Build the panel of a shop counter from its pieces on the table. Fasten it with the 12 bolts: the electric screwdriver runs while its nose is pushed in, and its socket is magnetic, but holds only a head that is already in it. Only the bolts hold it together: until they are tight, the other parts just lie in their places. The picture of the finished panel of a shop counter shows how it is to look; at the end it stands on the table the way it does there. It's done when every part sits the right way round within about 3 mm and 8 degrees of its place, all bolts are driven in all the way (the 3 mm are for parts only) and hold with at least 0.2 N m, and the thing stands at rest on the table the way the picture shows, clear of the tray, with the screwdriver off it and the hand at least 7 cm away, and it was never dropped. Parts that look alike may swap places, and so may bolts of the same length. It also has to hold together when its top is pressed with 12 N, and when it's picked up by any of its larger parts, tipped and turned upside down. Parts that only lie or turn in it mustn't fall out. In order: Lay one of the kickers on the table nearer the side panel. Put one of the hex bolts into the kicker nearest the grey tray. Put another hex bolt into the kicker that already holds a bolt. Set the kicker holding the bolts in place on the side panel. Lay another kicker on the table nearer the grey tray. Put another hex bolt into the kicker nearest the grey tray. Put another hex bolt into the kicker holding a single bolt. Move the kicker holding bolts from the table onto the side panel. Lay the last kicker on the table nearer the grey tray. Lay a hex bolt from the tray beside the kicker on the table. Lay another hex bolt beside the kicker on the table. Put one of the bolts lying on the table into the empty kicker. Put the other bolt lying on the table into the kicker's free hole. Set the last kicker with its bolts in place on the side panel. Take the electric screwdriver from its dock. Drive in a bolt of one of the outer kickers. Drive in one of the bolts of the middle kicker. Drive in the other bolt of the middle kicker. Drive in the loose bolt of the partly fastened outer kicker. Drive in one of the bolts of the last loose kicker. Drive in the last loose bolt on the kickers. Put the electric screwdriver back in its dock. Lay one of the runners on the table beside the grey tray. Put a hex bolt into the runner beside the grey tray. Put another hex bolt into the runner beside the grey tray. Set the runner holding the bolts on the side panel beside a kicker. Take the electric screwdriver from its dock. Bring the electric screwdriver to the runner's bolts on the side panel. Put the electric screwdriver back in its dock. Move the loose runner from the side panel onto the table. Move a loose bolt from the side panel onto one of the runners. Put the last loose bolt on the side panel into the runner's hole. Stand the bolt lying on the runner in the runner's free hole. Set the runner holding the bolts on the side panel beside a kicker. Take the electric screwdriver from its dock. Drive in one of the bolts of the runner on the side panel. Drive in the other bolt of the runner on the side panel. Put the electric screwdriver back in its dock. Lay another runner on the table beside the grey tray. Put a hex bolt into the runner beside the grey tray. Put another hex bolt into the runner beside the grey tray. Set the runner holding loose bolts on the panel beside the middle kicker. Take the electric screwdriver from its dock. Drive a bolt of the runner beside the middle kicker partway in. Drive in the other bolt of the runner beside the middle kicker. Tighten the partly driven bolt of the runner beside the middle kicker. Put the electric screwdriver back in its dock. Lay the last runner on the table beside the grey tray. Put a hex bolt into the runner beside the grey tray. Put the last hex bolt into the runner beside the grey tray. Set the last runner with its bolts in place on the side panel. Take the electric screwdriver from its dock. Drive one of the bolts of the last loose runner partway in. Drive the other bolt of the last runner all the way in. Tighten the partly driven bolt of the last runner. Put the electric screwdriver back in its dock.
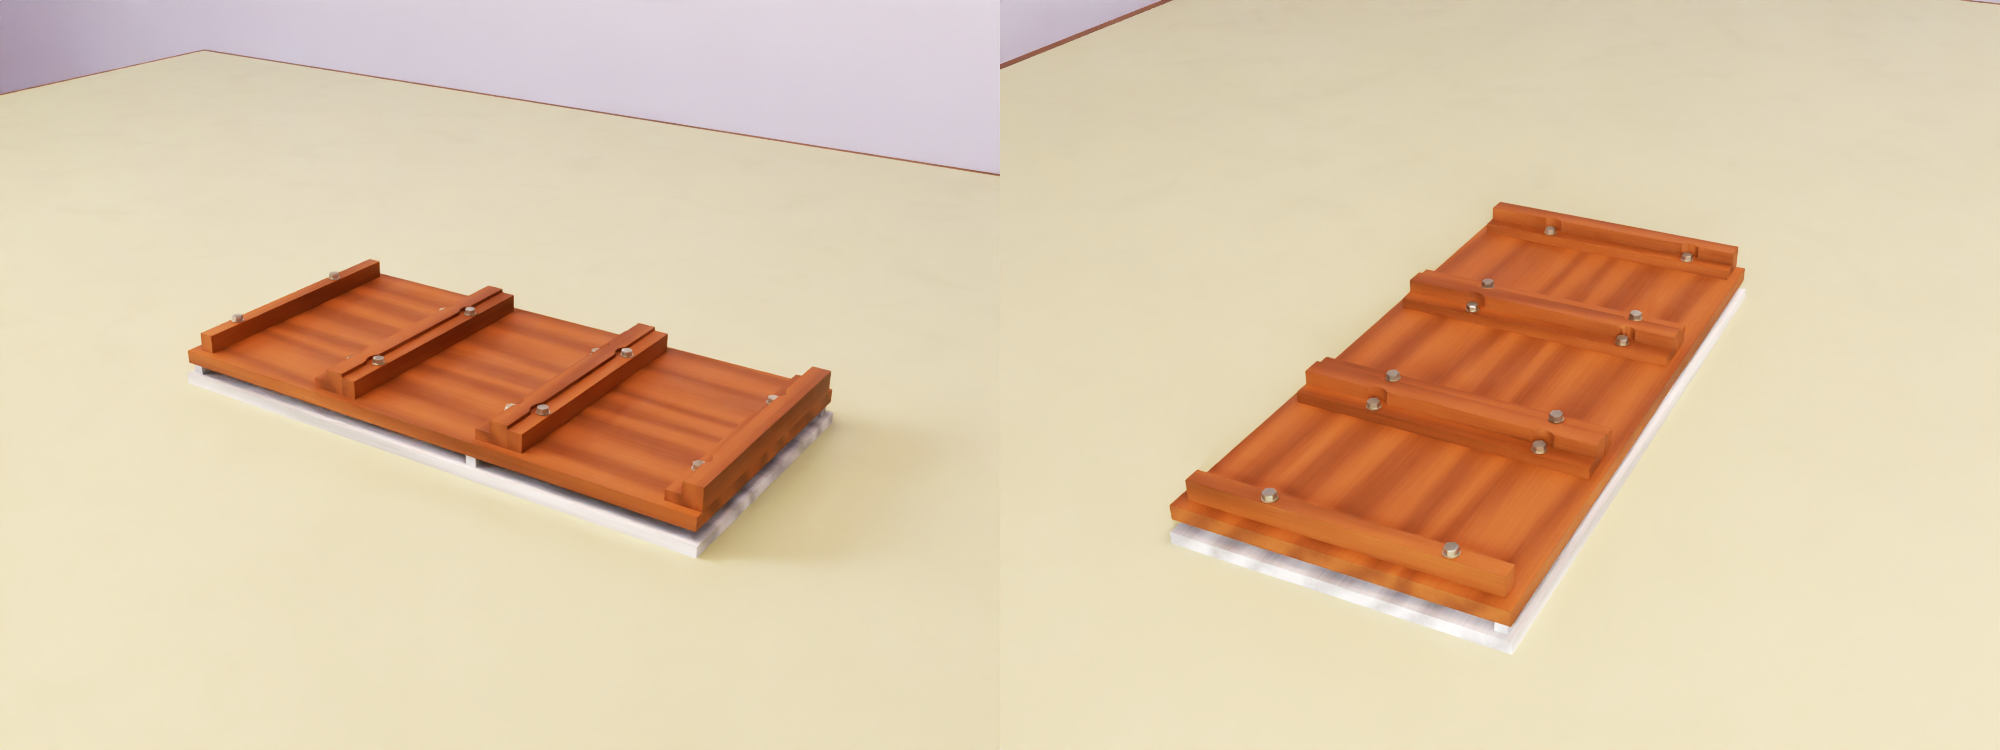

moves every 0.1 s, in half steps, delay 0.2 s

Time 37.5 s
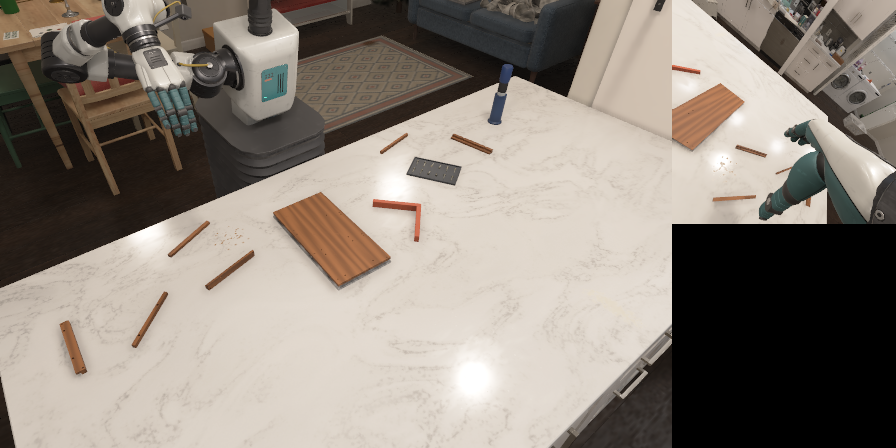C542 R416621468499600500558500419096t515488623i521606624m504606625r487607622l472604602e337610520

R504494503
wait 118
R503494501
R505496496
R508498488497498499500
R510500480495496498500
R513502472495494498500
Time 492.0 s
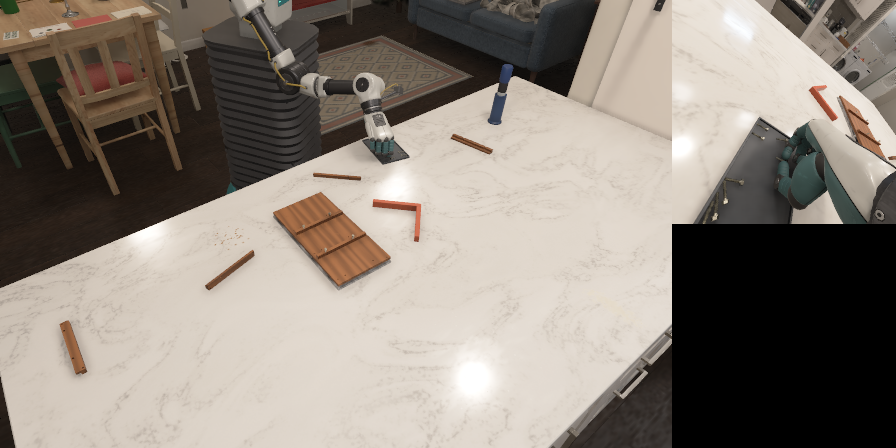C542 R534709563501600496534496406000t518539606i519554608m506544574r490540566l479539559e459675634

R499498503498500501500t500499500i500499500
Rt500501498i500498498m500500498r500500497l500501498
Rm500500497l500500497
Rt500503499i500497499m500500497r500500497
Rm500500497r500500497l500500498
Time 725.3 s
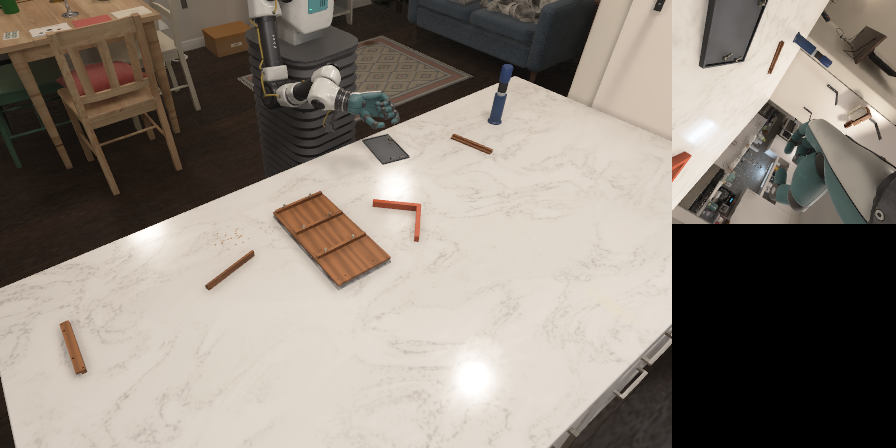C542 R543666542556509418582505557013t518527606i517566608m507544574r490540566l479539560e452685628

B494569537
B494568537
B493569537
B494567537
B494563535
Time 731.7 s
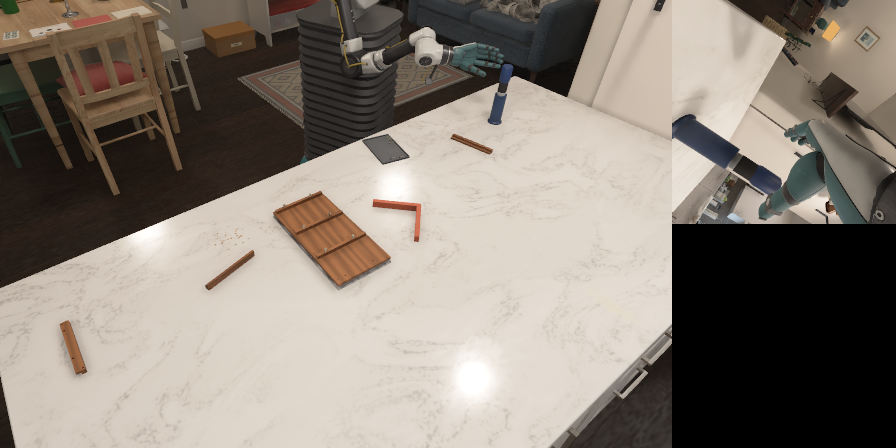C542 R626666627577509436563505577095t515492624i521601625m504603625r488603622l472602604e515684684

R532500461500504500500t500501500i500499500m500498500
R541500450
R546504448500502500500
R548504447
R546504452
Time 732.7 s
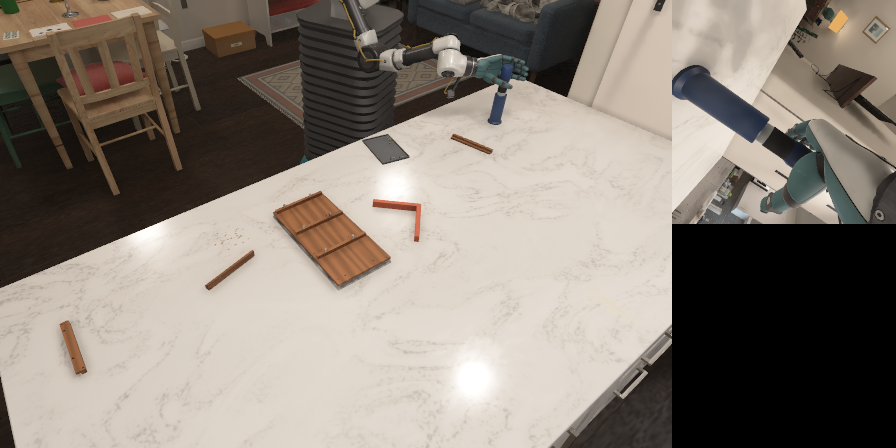C542 R644668606575509435565504576090t516494624i521599625m504600625r488600622l472600605e532672671

R506496495
R502496499
hold
hold
hold
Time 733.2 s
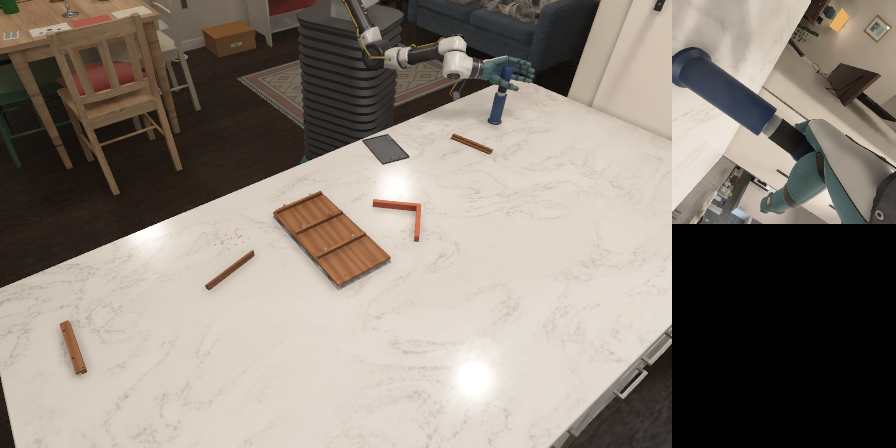C542 R645668604575509435565505576090t516494624i521599625m504600625r488600622l472600605e534670670

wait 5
Rt502507501i500484501m500494500r500499500
Rt509528501i500453487m500472494r500481499l501493503
Rt514552492i499442457m501444467r501449483l503468504
Rt515555483i500464442m501450445r502440452l506440485
Rt510539482i500491454m501472452r502461442l506445454
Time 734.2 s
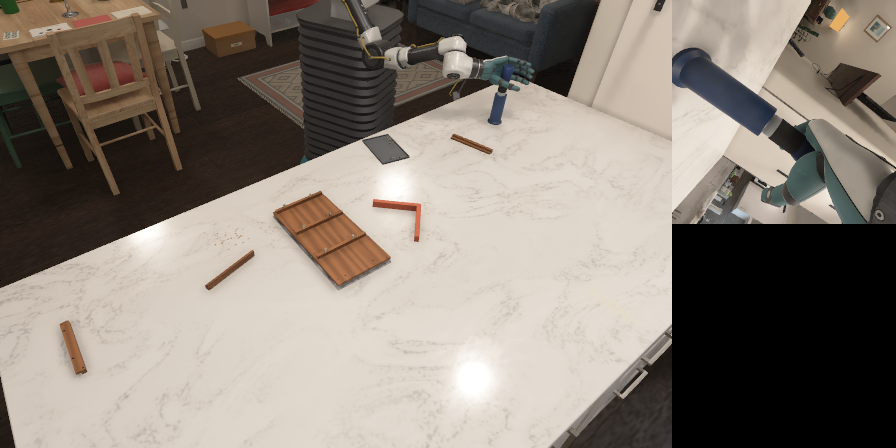C542 R645668604575509435565504576023t524521625i521551610m504567616r488575619l473588609e534670670

Rt504521486i500503480m500495475r501488460l500472450
Rt501511490i500503490m500500490l501498466
Rt501506493i500504489m500501490r501502489l500504489
Rt500506495i500505488m500502489r501503488l502502495
Rt500504497i500506487m500503488r500504487
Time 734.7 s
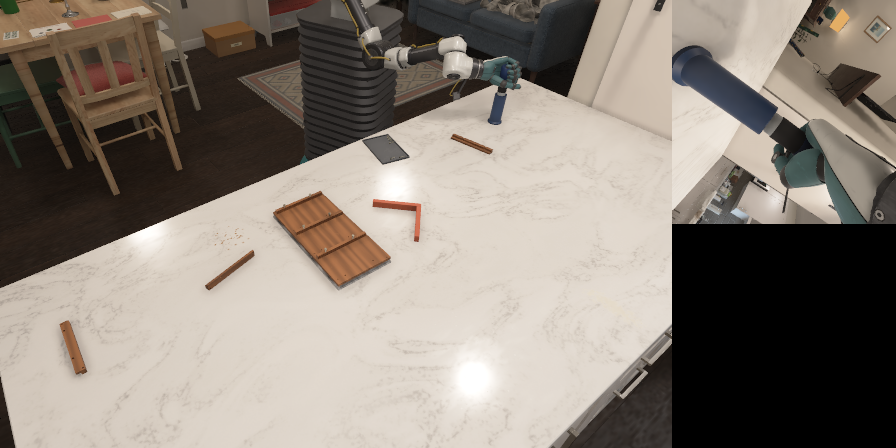C542 R645668604576508435565505576000t534560605i520537574m505537574r490534571l476535558e534670669

Rt500504498i500507487m500504487r500505487l503502496
Rt500502499i501508486m500505487r500506486l503503495
Rt500503499i501509486m500506487r500507485
Ri501509486m500507486r500508485l504504495
Ri500509485m500507485r499509485l504505495
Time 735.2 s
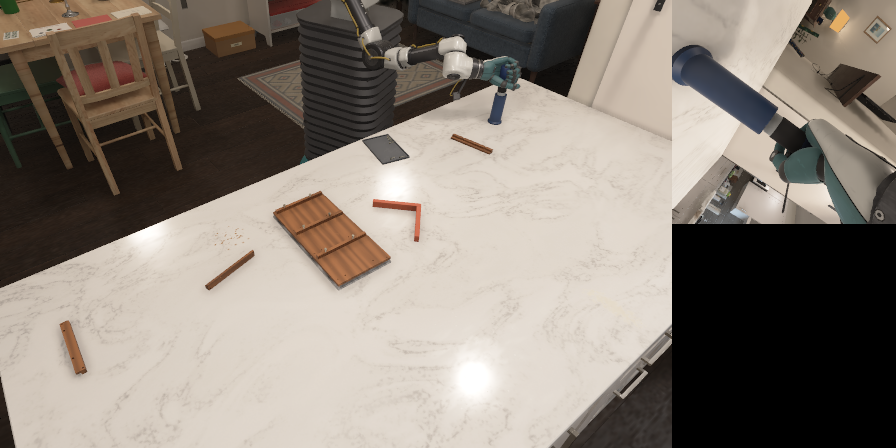C542 R646668604576508435565505576000t535561604i520536573m506536572r491532568l476535556e534670669

Rt499503498r499508485
Ri500509485m500507485r499508484l504506495
hold
Rl504507496
Ri500509486m499508485r500509484l504508496
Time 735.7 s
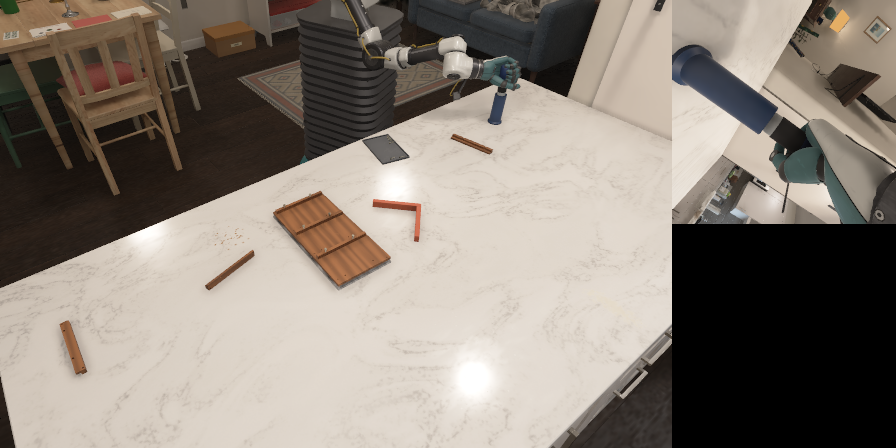C542 R646668604576508435565505576000t535562604i520535572m506535571r491532567l477534555e534670669

hold
Rl504509496
hold
Rr499509484l505509496
Rr499508483
Ri500509485l505510496
hold
Rl506510496
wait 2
Rl506511497
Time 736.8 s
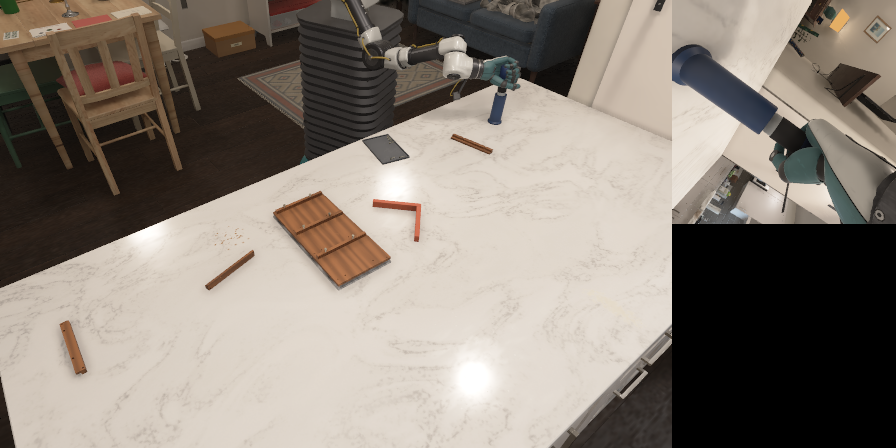C542 R646668604575508435565505576000t535561604i520535571m505535571r491531566l477534555e534670669

Rm500508485l507511497
hold
hold
Rm499508485r500509483
hold
Rl507511498
hold
hold
Rl507512498
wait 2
R496490506
R496478506
R498458505
R499436503501502502500
R503420501l507512499
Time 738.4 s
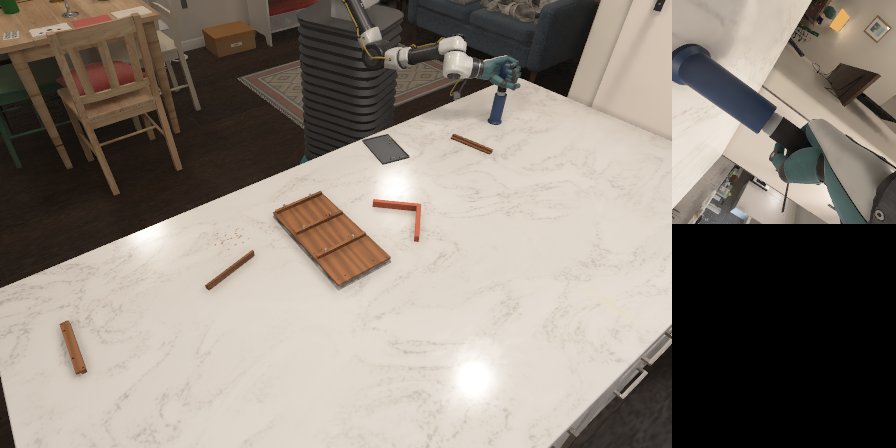C542 R645666604575508435565505576000t535561604i520535571m505535571r491531566l477535555e534670670

R503414501
R501414506
R490420511501498502500r499508482
R472442524501496502500
R452470535501494502500
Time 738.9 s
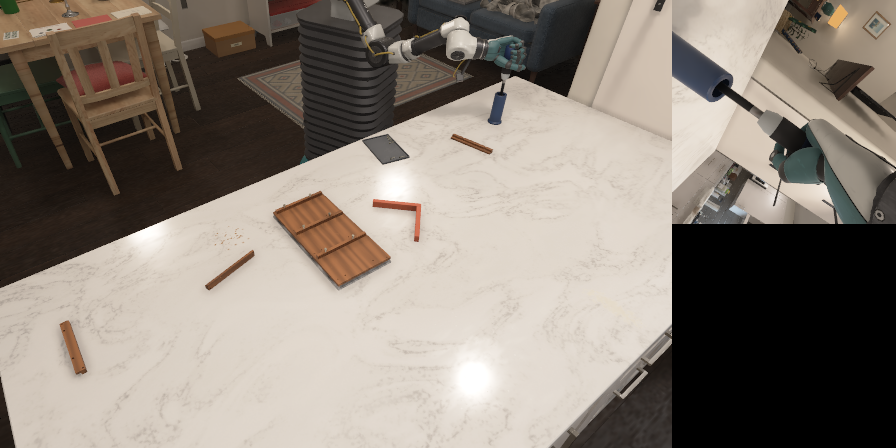C542 R646648605575509434566505575000t535561604i520535571m505535571r491531566l477535555e538666668

R432500549503492501500
R419514558500490500500
R414526562500488500500
R419528564500486500500i500509486
R426526559500488500500
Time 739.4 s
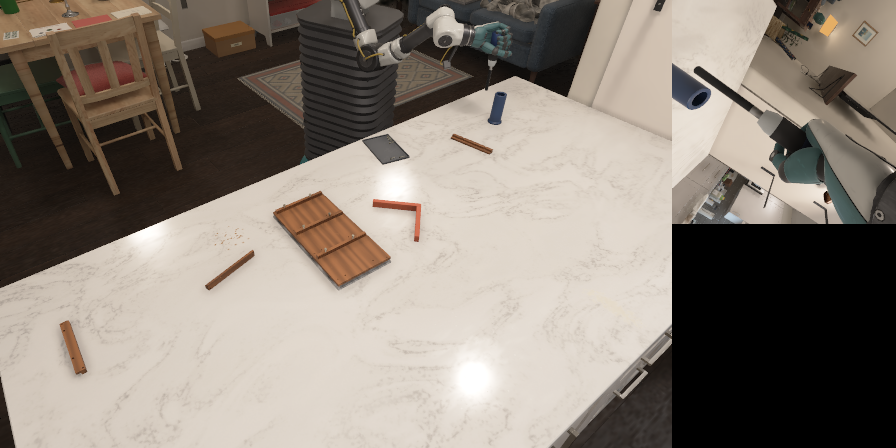C542 R631645615579509439561505579000t535561604i520535571m505535571r491531566l477535555e521675668

R433522551500488500500l507513499
R451514536
R469508523501494502500
R486502513
hold
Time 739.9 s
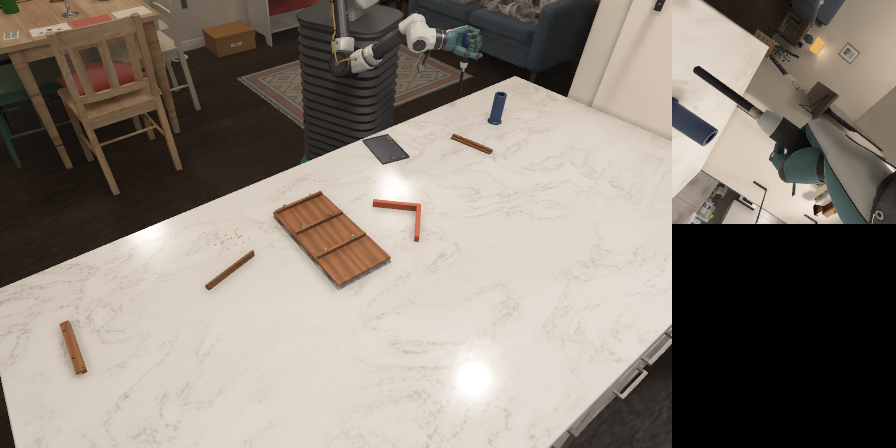C542 R615651626584509446554505584000t535561604i520535571m505535571r491531566l477535555e501678667

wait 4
Rr500509483
Rm500508485
hold
B500498500
B499494500
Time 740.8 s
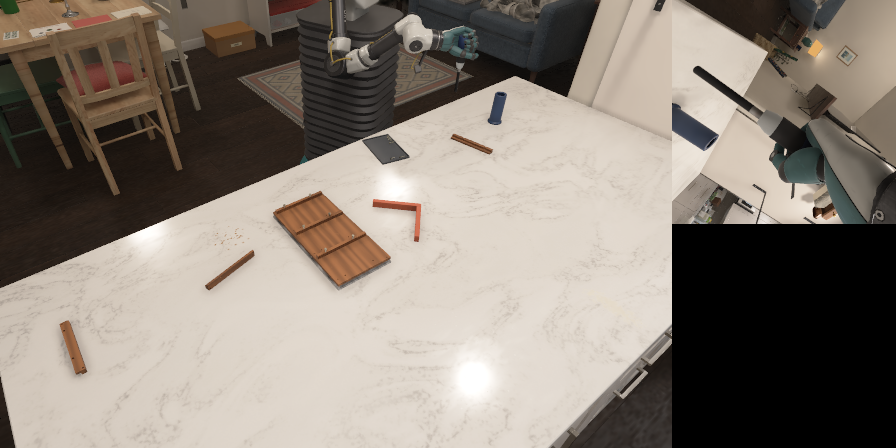C542 R614652627584509447553505585000t535561604i520535571m506535571r491531566l477535555e500678667

Rr499509483 B498491500
B498487500
Rl507513500 B498484500
Rl507513499 B497480500
B496477500
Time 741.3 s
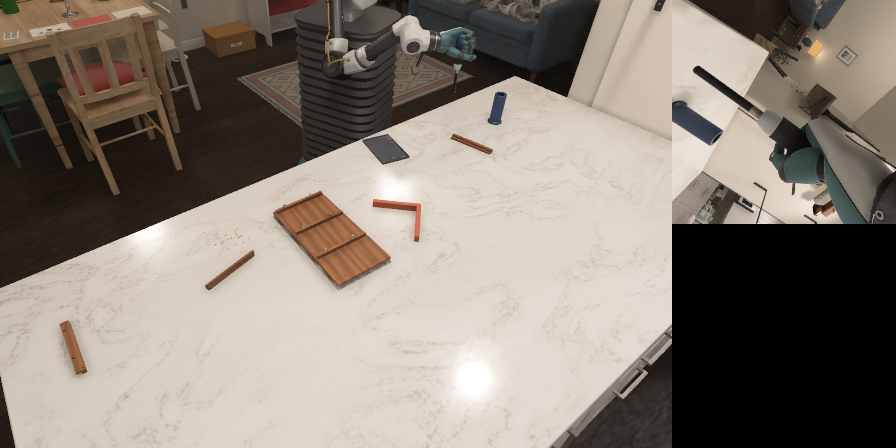C542 R611652623584509447553505585000t535561604i520535571m506535571r491531566l477535555e496678663

B496474500
B496471500
B495468501
Rm499508485 B495465501
B494461500
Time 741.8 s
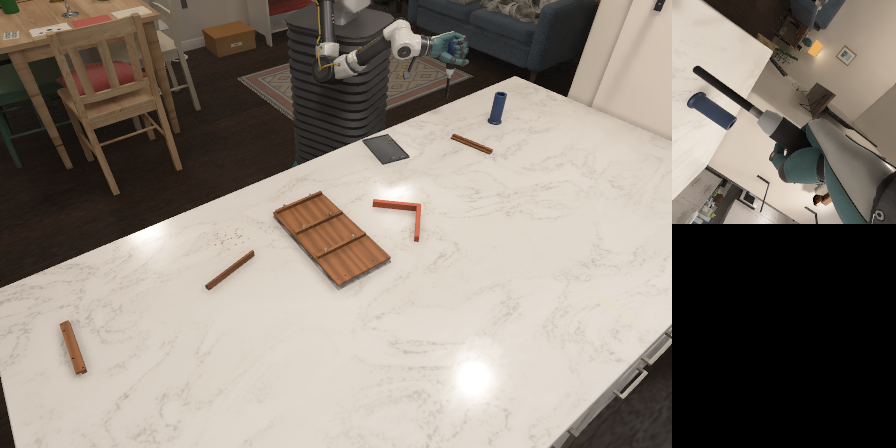C542 R602652612584509447553505585000t535561604i520535571m506535571r491531566l477535555e487678652

B494458500
B493457500
B493455500
B492452500
Ri501509486l508513500 B492450501
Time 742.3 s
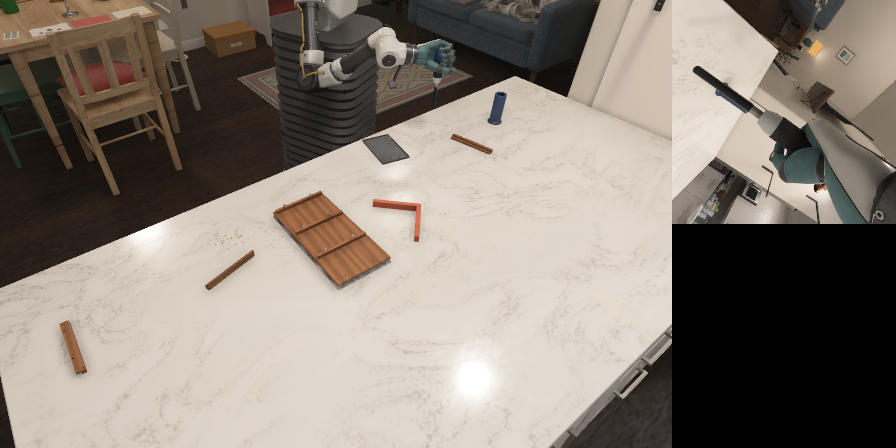C542 R588652596584509447553505585000t535561604i520535571m505535571r491531566l477535555e473678635

Rl507514499 B492448501
Rl508513499 B492447500
B492446500
Rl507514499 B492444500
Rl508513500 B492444501
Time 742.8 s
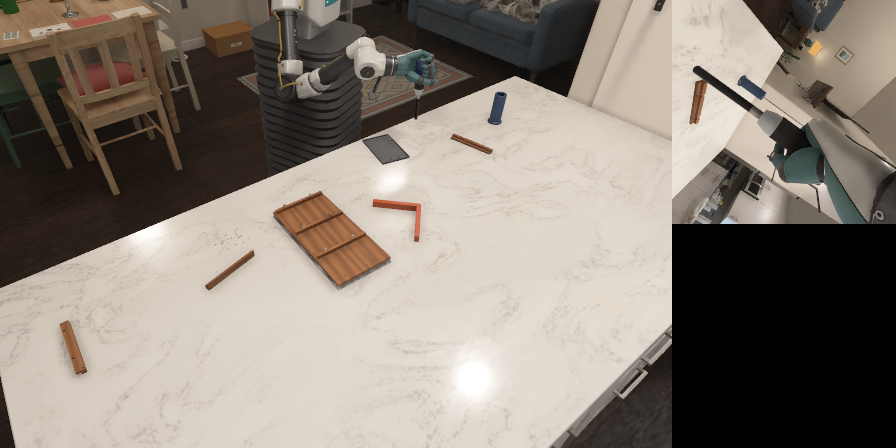C542 R570652575584509447553505585000t535561604i520535571m505535571r491531566l477535555e455678614

Ri500509486 B491444501
Rl507514499 B491443500
Rl508513500 B491442500
B491442500
Rl507514499 B491443501
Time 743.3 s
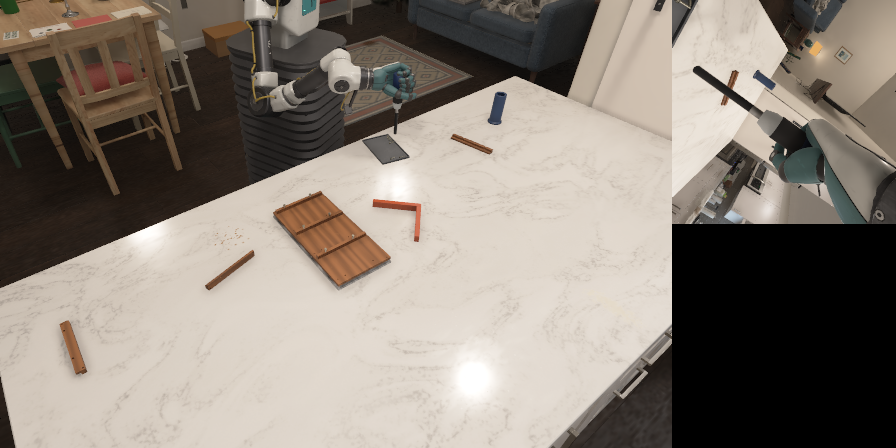C542 R551652552584509447553505585000t535561604i520535571m505535571r491531566l477535555e436678591

Rl508513500 B492444501
B492445500
Rl507514499 B492445500
Rm500508485l508513500 B492446500
B492448500
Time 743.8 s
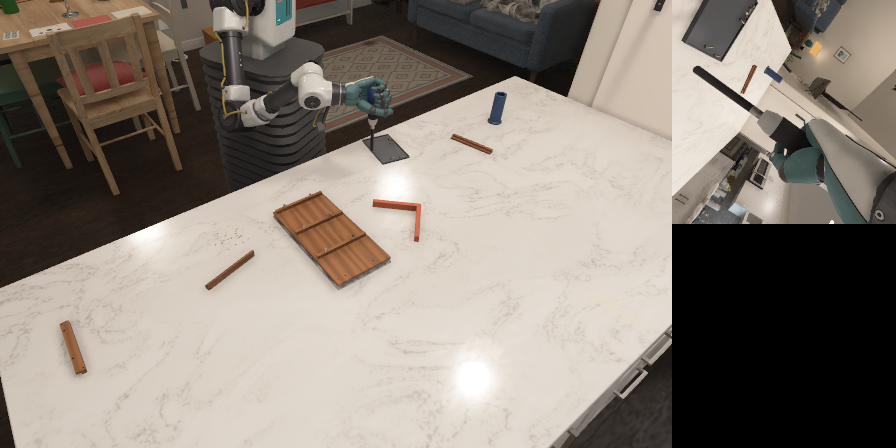C542 R532652529584509447552505585000t535561604i520535571m505535571r491531566l477535555e417678568

Rl507514499 B492449500
Rl508513500 B492452501
B493454501
Rl507514499 B493455500
Rl508513500 B494458500
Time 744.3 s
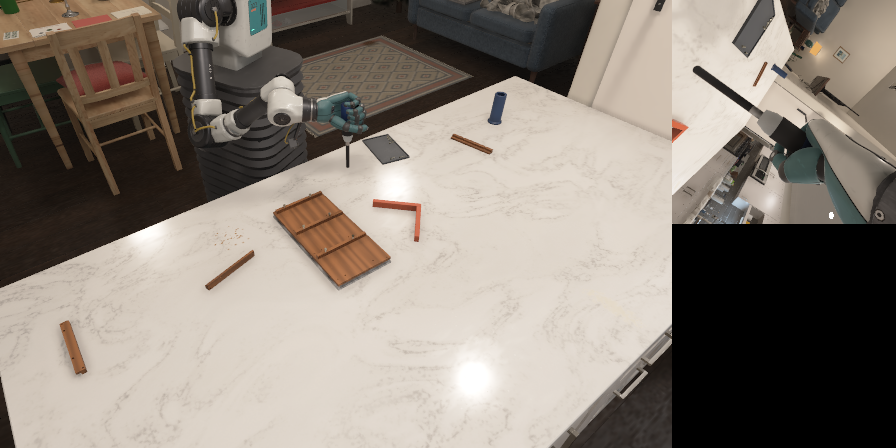C542 R515652509585509447552505585000t535561604i520535571m506535571r491531566l477535555e400678548

B494460500
Rl507514499 B494462501
Rm499508485l508513500 B495466500
B495469500
Rl507514499 B496472500
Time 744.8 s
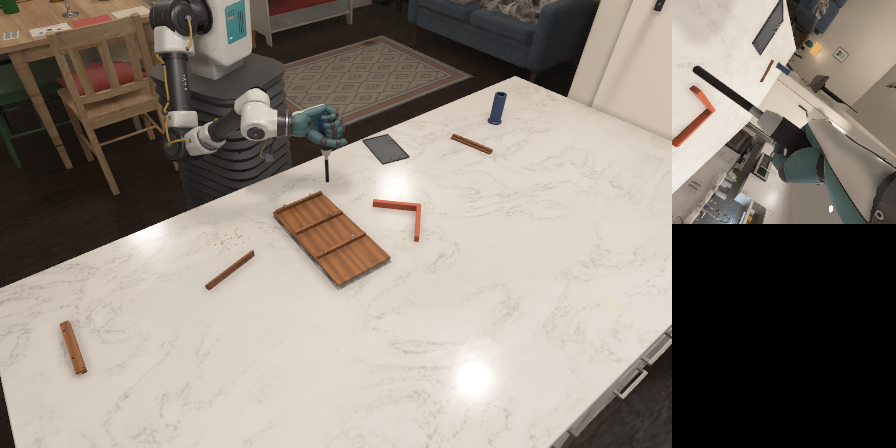C542 R501652493585509448552505585000t535561604i520535571m506535571r491531566l477535555e387678532

Rl508513500 B496476501
B497479500
Rl507514499 B497481500
Rl508513500 B498485500
Rr500509484 B498489500
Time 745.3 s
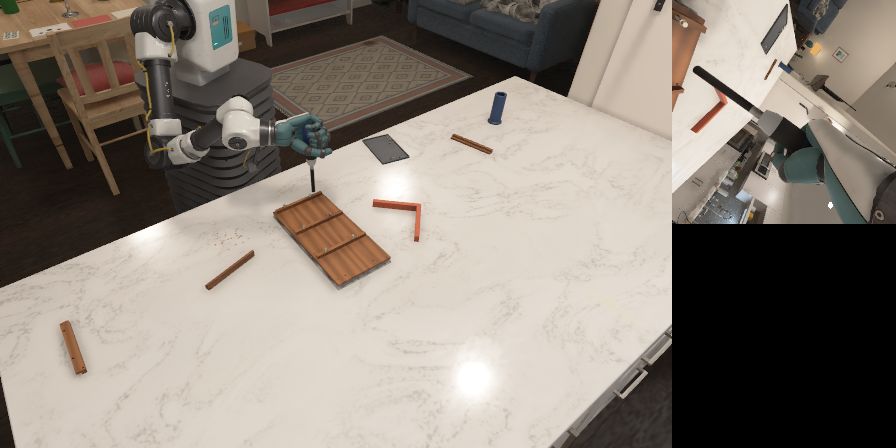C542 R493652483585509448552505585000t535561604i520535571m505535571r491531566l477535555e379678522

Rl507514499 B499493500
Rl508513500 B499496500
hold
Rl507514499
hold
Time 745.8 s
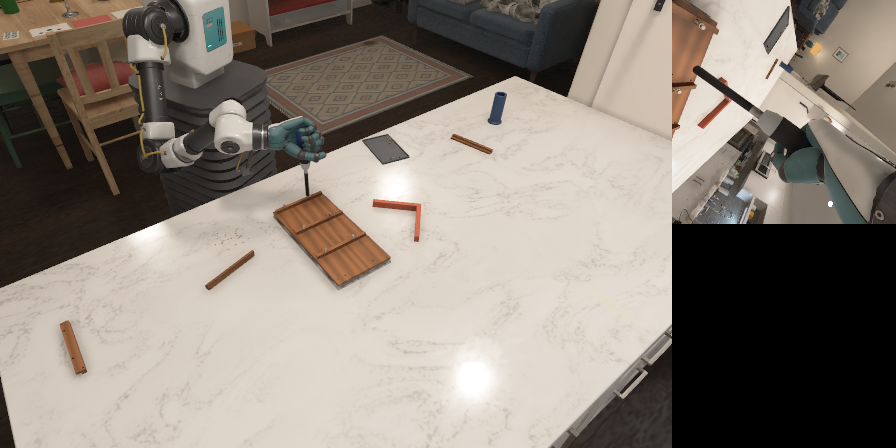C542 R491652481585509448552505585000t535561604i520535571m505535571r491531566l477535555e376678520

Rl508513500
Rr499509483l507514499
hold
Rl508513500
Rm500508485
hold
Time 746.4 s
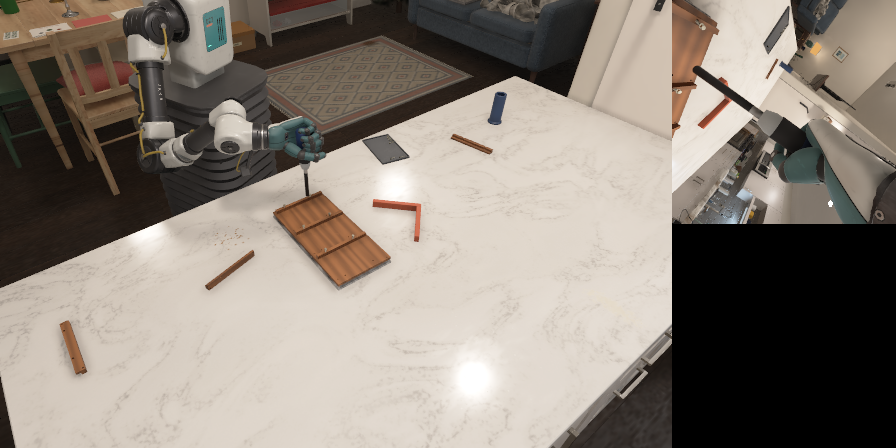C542 R491652481585509448552505585000t535561604i520535571m506535571r491531566l477535555e376678519

hold
Rl507514499
hold
Rl508513500
hold
B500499500
B499492498
Rl507514499 B497483496
Rm499508485l508513499 B496477495
B496480496
Rl507514499
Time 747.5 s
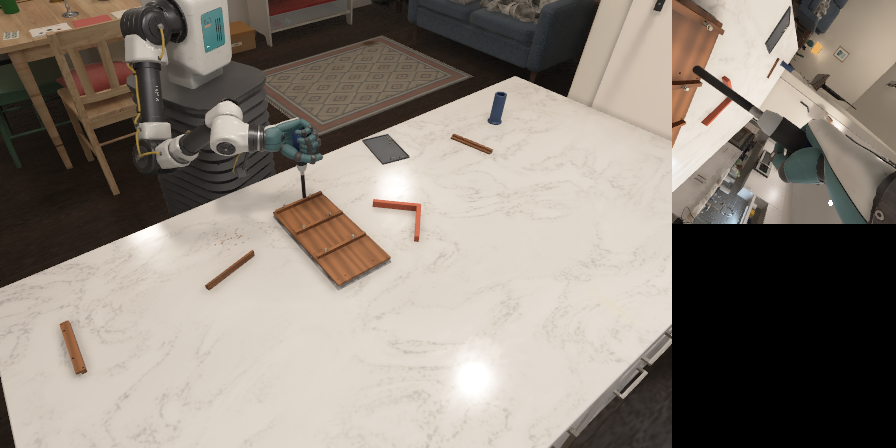C542 R486652476584509447553505585000t535561604i520535571m506535571r491531566l477535555e371678515

hold
Rl508513500
hold
hold
hold
